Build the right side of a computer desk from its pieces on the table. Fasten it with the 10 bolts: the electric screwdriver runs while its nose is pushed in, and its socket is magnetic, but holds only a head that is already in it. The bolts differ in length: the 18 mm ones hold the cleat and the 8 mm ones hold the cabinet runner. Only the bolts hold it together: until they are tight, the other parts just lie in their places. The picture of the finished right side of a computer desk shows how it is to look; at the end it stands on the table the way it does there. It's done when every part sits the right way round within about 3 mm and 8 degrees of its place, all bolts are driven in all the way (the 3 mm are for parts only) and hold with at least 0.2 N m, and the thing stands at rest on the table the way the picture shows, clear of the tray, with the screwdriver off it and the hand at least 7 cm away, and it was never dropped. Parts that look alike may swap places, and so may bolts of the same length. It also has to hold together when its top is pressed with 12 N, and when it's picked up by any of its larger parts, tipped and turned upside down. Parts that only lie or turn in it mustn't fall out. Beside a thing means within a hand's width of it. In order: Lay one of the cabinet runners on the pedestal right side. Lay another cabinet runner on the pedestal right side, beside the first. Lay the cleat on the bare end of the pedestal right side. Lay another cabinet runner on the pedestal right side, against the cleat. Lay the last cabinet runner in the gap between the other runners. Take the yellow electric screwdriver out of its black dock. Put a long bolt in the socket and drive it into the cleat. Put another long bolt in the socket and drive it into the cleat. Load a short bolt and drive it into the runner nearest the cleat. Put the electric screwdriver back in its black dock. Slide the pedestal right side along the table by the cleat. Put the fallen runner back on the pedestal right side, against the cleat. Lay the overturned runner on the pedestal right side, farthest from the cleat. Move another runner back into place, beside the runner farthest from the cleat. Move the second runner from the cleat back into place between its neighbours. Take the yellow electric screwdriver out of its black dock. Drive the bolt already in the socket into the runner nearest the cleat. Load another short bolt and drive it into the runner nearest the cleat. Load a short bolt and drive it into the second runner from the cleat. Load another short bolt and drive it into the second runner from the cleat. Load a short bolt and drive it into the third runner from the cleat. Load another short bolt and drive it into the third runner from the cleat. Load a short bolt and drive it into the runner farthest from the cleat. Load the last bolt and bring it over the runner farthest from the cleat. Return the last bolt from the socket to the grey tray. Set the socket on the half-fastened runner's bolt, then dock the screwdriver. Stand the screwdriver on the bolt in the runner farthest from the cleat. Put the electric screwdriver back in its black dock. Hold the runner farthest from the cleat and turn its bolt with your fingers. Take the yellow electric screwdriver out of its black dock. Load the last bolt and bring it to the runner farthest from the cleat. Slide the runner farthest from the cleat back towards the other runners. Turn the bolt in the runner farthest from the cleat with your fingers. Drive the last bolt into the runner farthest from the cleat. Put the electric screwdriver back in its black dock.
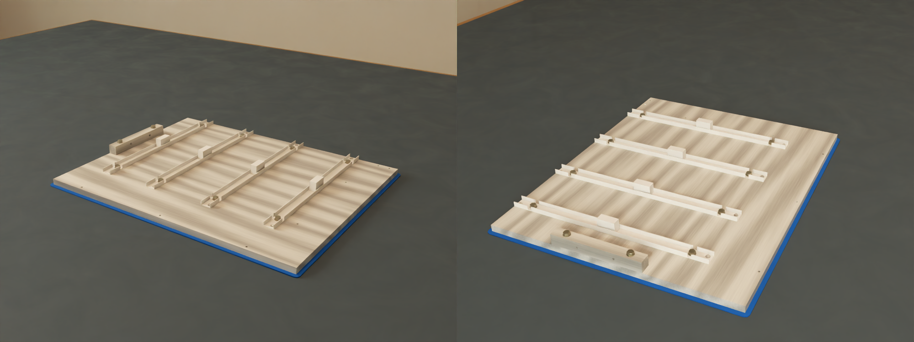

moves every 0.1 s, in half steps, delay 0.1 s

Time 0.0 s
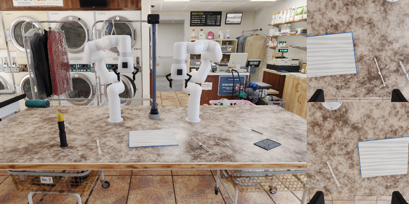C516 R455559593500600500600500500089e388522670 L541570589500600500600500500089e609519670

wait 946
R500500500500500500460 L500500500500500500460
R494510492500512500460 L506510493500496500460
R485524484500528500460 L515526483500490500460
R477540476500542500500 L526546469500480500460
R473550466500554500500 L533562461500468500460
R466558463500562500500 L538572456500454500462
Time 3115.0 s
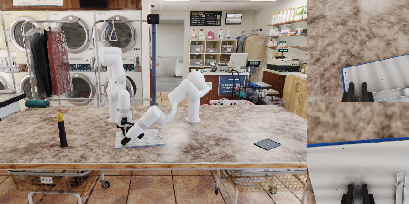C516 R450651585500600500600500508011e424516652 L453648546430571504507500600010e571561596

hold
hold
hold
hold
hold
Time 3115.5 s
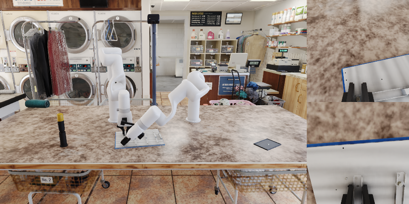C516 R450651585500600500600500508011e424516652 L453648546430571504507500600010e571561596

hold
hold
hold
hold
hold
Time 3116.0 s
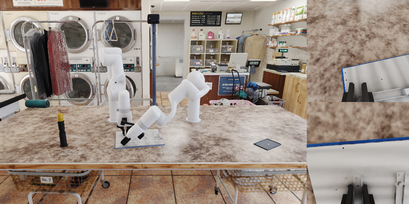C516 R450651585500600500600500508011e424516652 L453648546430571504507500600010e571561596

hold
hold
hold
R498500500
R498500500500498500500
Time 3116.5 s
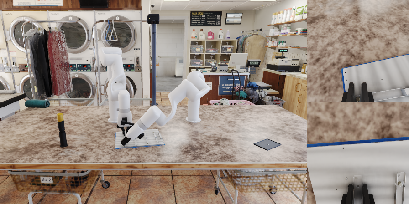C516 R450651585500600500600500508011e424516652 L453648546430571504507500600010e571561596

R498500500
R498502500
R496500499500498500500
hold
R496500499
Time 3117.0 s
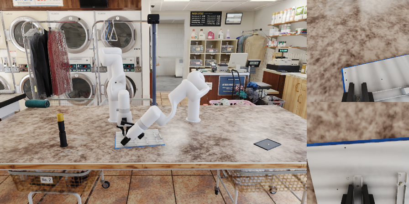C516 R450651585500600500600500510011e423516652 L453648546430571504507500600010e571561596

hold
R496502499500500500500
hold
hold
R498502500500500500500
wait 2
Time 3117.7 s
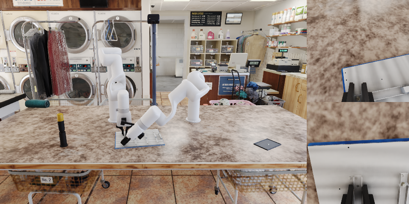C516 R449651585500600500599500511011e423516652 L453648546430571504507500600010e571561596

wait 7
L500500500500500500490
L500500500500502500500
L500500500500504500500
L500500498500506500500
L500500500500508500500
L500502500
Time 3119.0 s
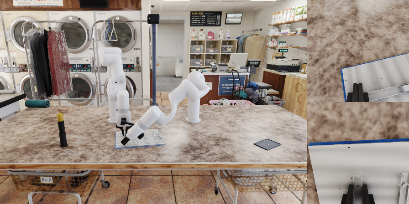C516 R449651585500600500599500511011e423516652 L453648546430571506509500600000e571562596

hold
L500504500
L502506500
L503510503
L505514503
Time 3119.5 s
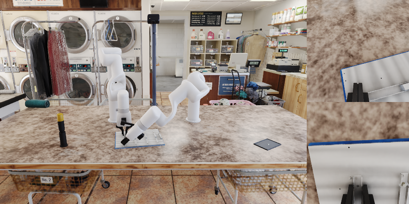C516 R449651585500600500599500511011e423516652 L453648546430571508512501599000e571563595

L505518503
L505520503
L505522503502492499500
L505522503502480499500
L505522503503472497500
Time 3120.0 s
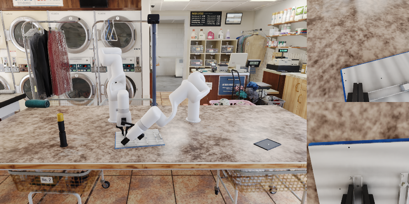C516 R449651585500600500599500511011e423516652 L453649546429570506509501600000e572563595

L505522503503470497500
L505522503501470496500
L505522503503468497500
L505522503503470497500
L505522503502470499500
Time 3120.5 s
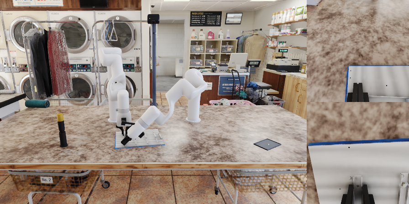C516 R449651585500600500599500511011e423516652 L453649546430570486482501598000e566557599

L505522503502478499500
hold
L503516503
L501512502
L500506502
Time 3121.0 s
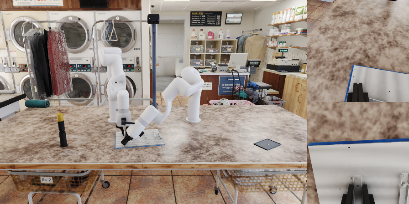C516 R449651585500600500599500511011e423516652 L453649546432570476467500594000e561554602

L500502500
L500500500500500498500
L500498502
L500498502500508500500
L500498502500522500500
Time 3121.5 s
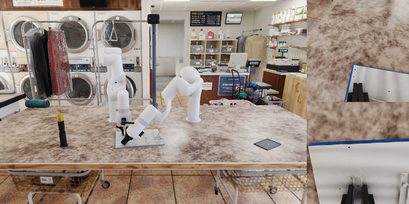C516 R449651585500600500599500511011e423516652 L453648546433571477467500594000e560553603

L503500497500528500500
R500500500500500500500 L500500502500496500500
hold
hold
R500500500 L510502486
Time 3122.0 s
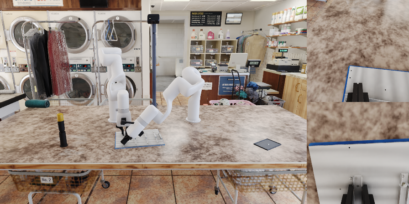C516 R449651585500600500599500511011e423516652 L451648548432571482474500596000e562554602

hold
hold
hold
hold
hold
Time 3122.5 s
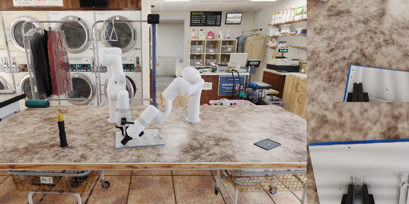C516 R449651585500600500599500511011e423516652 L453648547432571480472500596000e562554602

hold
hold
hold
hold
hold
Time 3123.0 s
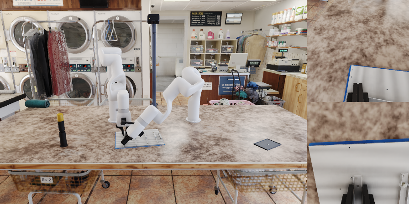C516 R449651585500600500599500511011e423516652 L453648547432571480472500596000e562554602

hold
hold
hold
hold
hold
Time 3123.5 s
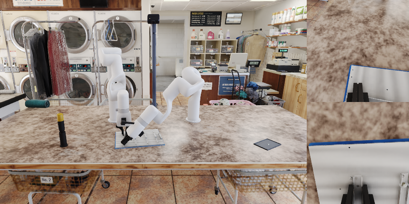C516 R449651585500600500599500511011e423516652 L453648547432571480472500596000e562554602

hold
hold
hold
hold
hold
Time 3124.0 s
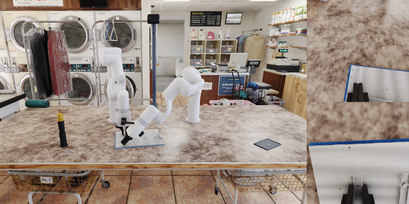C516 R449651585500600500599500511011e423516652 L453648547432571480472500596000e562554602

hold
hold
hold
hold
hold
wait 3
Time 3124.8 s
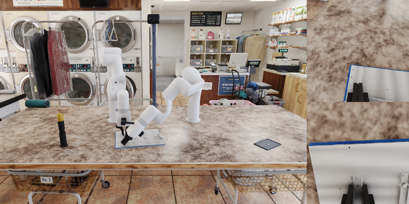C516 R449651585500600500599500511011e423516652 L453648547432571480472500596000e562554602

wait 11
L500500500500504500514
L498498501500514500504
L498498501500522502500
L498498501500526502500
L500500502502526500500
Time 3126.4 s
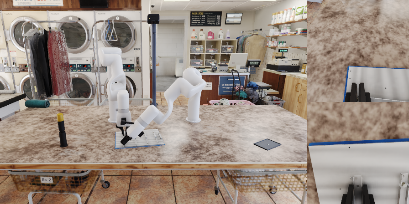C516 R449651585500600500599500511011e423516652 L452648547431571486481501598007e565556600

L500498500502526500500
L502500500500526500500
L502500500500528500500
L500498500500524500500
L500502500502512500500
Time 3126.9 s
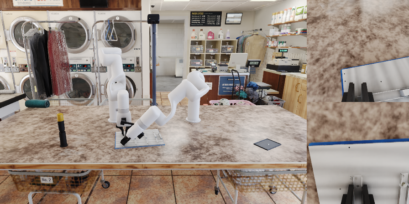C516 R449651585500600500599500511011e423516652 L452648547430571504506501600010e571562596

L500502500502504500500
hold
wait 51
L500502500500500500490
hold
L502502499
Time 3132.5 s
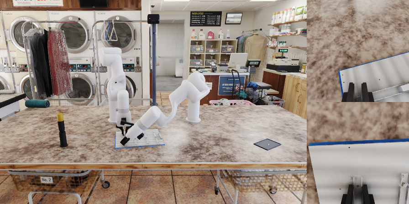C516 R449651585500600500599500511011e423516652 L452648547430571508512500599010e572563595

hold
hold
L500502500
hold
L500504500
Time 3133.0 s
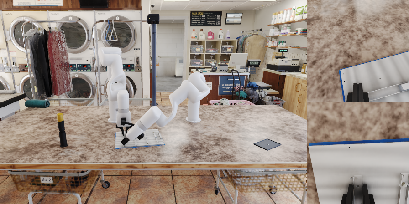C516 R449651585500600500599500511011e423516652 L453648547430571508512500599000e572564595

L500506500
L502510500
L504516501
L503518503
L505522503
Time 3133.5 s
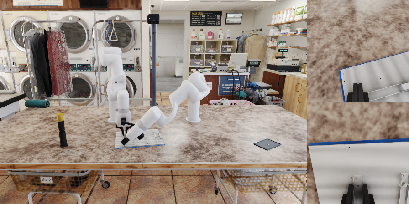C516 R449651585500600500599500511011e423516652 L453649547429570508512500599000e572564595

L505522503500492498500
L505522503500478498500
L503522503501472496500
L503522503503470497500
L505522503503470497500
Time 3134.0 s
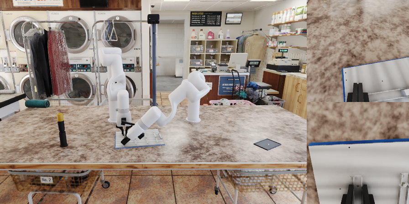C516 R449651585500600500599500511011e423516652 L453649547429570499499501600000e571561596

L505522503502470499500
L505522503502470499500
L505522503503470497500
L505522503503478497500
L505522503503490497500
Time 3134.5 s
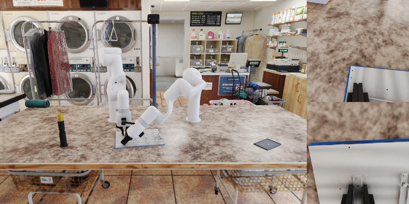C516 R449651585500600500599500511011e423516652 L453649547431569479472501596000e563555601

L503518503
L502512500
L502508500
L500502500500500498507
L500500500
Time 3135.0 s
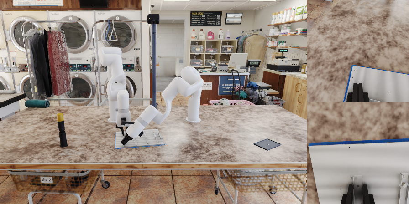C516 R449651585500600500599500511011e423516652 L452649547433570477467500595000e561554602

L500498500
L500498500500508500500
L500498500500522500500
L500498498502528500500
L500498498502530500495
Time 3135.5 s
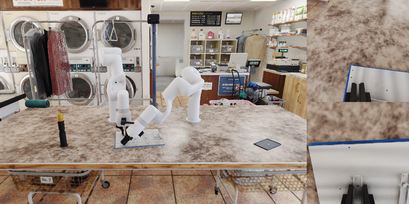C516 R449651585500600500599500511011e423516652 L452648547432571481474501597003e563555601

L500498502500532502500
L500498500500532502500
L500500498502530500500
L500500500502530500500
L500500500500522500500
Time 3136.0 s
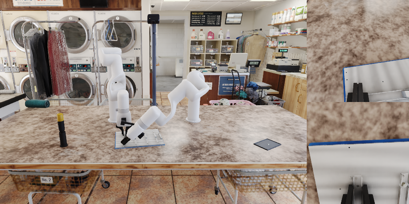C516 R449651585500600500599500511011e423516652 L452648547430571501502500600000e571561596

hold
L500502502
hold
L500504500
L502508500
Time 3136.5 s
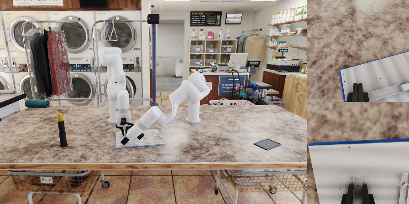C516 R449651585500600500599500511011e423516652 L452648547430571508512500599000e572564595

L501512502
L503516503
L505518503
L505520503
L505522505502492499500
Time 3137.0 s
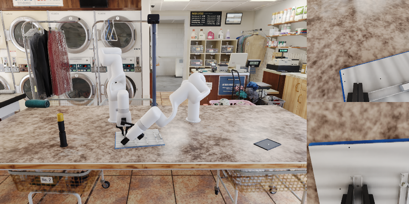C516 R449651585500600500599500511011e423516652 L453649547429570508512501599000e572564594

L505522503502480499500
L505522503500472498500
L505522503503470497500
L505522503503470497500
L505522503503468497500
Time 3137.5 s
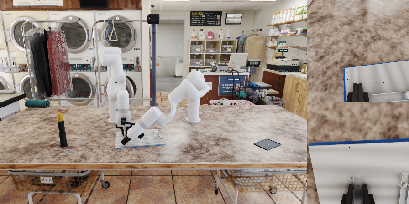C516 R449651585500600500599500511011e423516652 L453649547428570495494501600000e570560596

L505522503503468497500
L505522503503470497500
L505522503503480497500
L507522506503490497500
L505518503
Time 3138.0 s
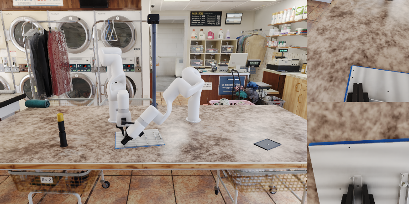C516 R449651585500600500599500511011e423516652 L452649546432570477469501595000e562555602

L503512503
L501506502
L501502502500500498507
L500500502
L500498500500500500514
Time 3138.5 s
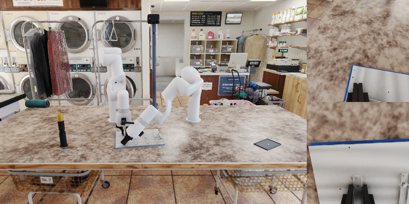C516 R449651585500600500599500511011e423516652 L453648547433570477467500594000e561554602

L500498500500510500504
L500500500500522500500
L498500501500528500500
L498498500500530500500
L500498498502530500500
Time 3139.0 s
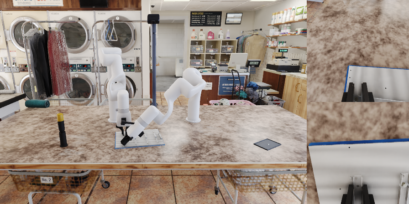C516 R449651585500600500599500511011e423516652 L452648547431571485480501598010e565556600

L500498498501530502500e525522484
L502498499500530502500
L500498502500530500500
L500498500500520500500
hold
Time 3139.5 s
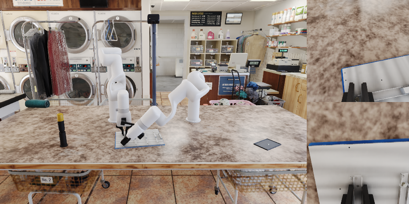C516 R449651585500600500599500511011e423516652 L453648547430571505508500600010e571562596

L500502500502502500500
hold
hold
hold
hold
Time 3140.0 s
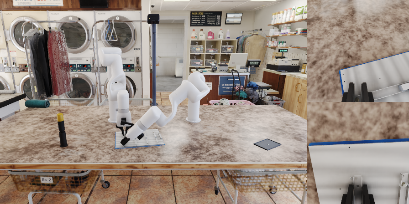C516 R449651585500600500599500511011e423516652 L453648547430571509512500599010e571563595

hold
L500500500
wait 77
L500500500500500500490
L500500498
L501500496
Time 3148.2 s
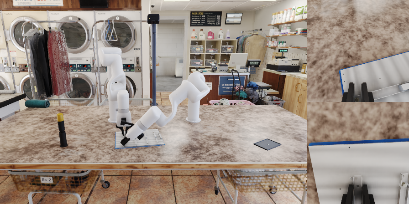C516 R449651585500600500599500511011e423516652 L453648547430571509512500599010e571563595

hold
hold
L500502500
hold
L502504500
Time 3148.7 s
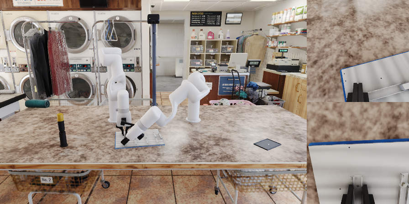C516 R449651585500600500599500511011e423516652 L453648546430571508512500599000e571563595

L502506500
L503512503
L505516503
L505518503
L505522503
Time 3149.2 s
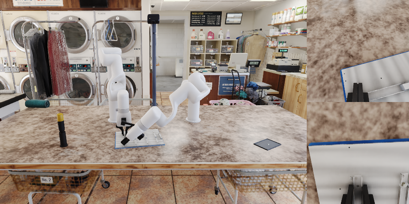C516 R449651585500600500599500511011e423516652 L453648546429570508512501599000e572564595

L505522503500488498500
L505522503501476496500
L505522503503472497500
L505522503503470497500
L505522503503470497500
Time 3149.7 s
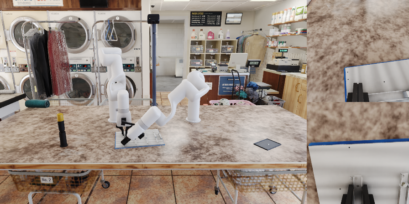C516 R449651585500600500599500511011e423516652 L453649546428570496495501600000e571561596

L505522503503470497500
L505522503503470497500
L505522503501470496500
L505522503501480496500
L505520503
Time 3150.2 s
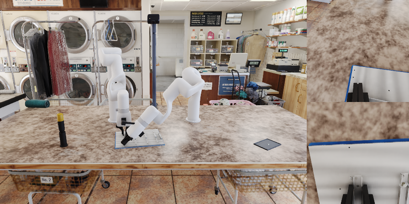C516 R449651585500600500599500511011e423516652 L453648546432570477469501595000e563555601

L505516503
L503510503
L501506502
L500502502502500499507
L500500500
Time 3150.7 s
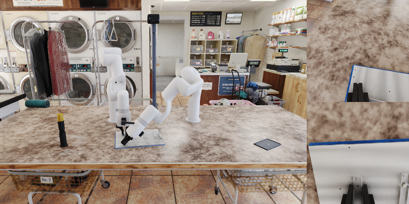C516 R449651585500600500599500511011e423516652 L453648546433570476467501595000e561554602

L500498500
L500498502500510500500
L500498502500524500500
L500500498500530500500
L500498498500530500495
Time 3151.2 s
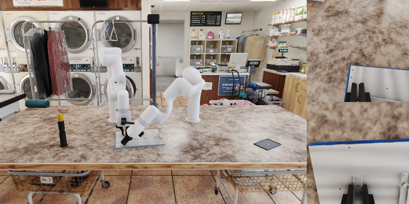C516 R449651585500600500599500511011e423516652 L453648546431571486481501598003e565556600

L500498500502530500500
L500498498501530502500
L502500500500532502500
L502498500500530500500
L500498498502518500500
